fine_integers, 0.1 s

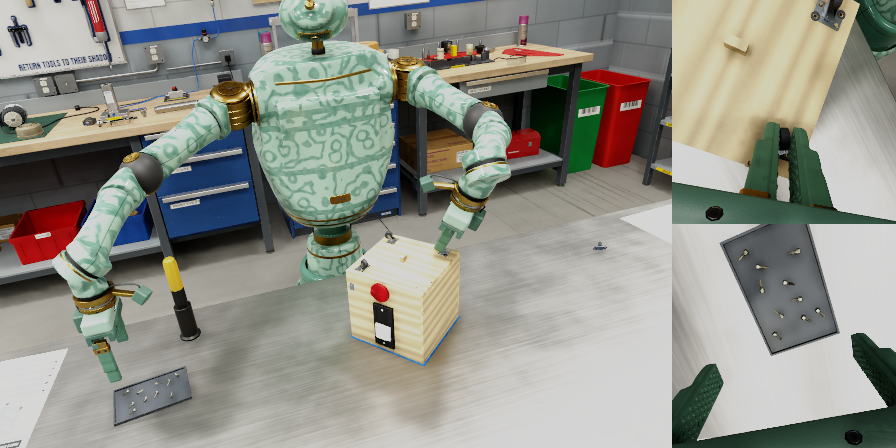R 533 -566 115, -1 -1 -100, 100 0 -1, 105. L 544 113 204, -36 -23 -90, -73 67 13, 10. Base. Camera 1349 -297 730, -87 20 -46, 27 96 -9
53253,-56554,11479,22267,22161,-121,10495,54368,11311,20407,11256,-24583,793,965,0,0,0

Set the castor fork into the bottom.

53248,-56545,11485,22268,22161,-117,10495,54326,11289,20152,11253,-24602,749,0,5,-16,1
